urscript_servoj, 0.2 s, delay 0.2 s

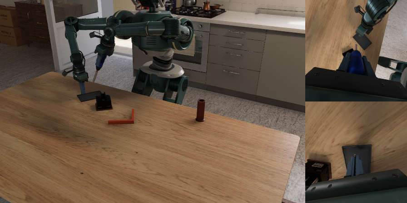R joints 94 53 -120 108 -93 60 72, 415 -240 803, -1 9 -100, -32 -94 -8, 2. L joints 110 20 -102 99 -64 56 -8, 426 -63 1028, 0 -47 -88, -99 -15 8, 34. Torso joints 367. Base. Camera 1499 1044 1551, -73 -52 -45, -58 82 0
servoj([1.6450, 0.9320, -2.1020, 1.8876, -1.6150, 1.0463, 1.2609]) # right
rq_move(251) # right
servoj([1.9249, 0.3566, -1.7721, 1.7223, -1.1126, 0.9858, -0.1373]) # left
rq_move(175) # left
set_torso([0.367])
set_base([0.000, 0.000, 0.0000])

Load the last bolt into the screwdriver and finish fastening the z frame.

servoj([1.5587, 1.0126, -1.9650, 1.8268, -1.3417, 0.9747, 0.3994]) # right
rq_move(255) # right
servoj([1.9068, 0.3405, -1.7834, 1.7181, -1.1314, 0.9595, -0.1202]) # left
rq_move(255) # left
set_base([0.000, 0.000, 0.0001])
